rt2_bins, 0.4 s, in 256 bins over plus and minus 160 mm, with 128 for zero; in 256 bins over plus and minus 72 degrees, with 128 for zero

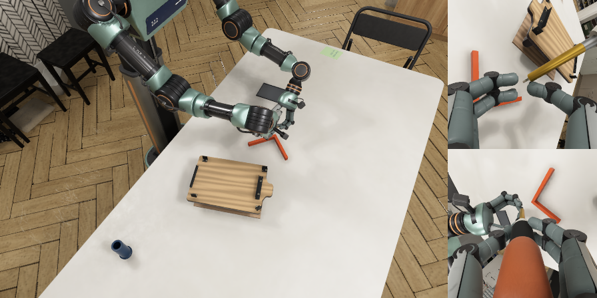R 600 -80 242, -4 60 -80, -16 -79 -59, 19, tips 0 -20 145, 12 15 146, -12 16 146. L 591 -8 143, -1 -77 -64, -58 -52 63, 10, tips 0 14 129, 12 -13 131, -12 -13 131. Base. Camera 835 -714 1088, -33 45 -83, 85 52 -5

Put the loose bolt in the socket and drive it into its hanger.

0 130 117 133 122 128 128 247 128 128 128 128 128 128 128 128 128 125 143 115 142 126 124 234 128 128 128 128 128 128 128 128 128 128 128 128
